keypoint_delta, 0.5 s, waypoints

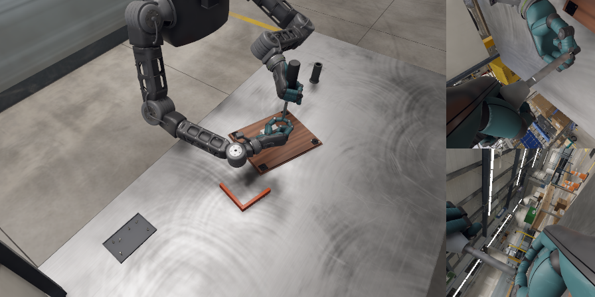R 221 785 810, 42 -25 87, 90 -2 -44, 0, tips 18 39 106, 19 52 108, 7 45 65, -10 42 58. L 272 663 778, 91 24 -34, 40 -34 85, 0, tips 37 -64 102, 19 -34 73, 5 -34 72, -9 -30 68. Base. Camera 962, 0 76 65, 100 0 0

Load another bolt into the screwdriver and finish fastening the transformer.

R501509499499501501499501501t500503499i501497498m500499501r500500501 L500497500499502500499502500t498490494i501491482m501490481r500488480
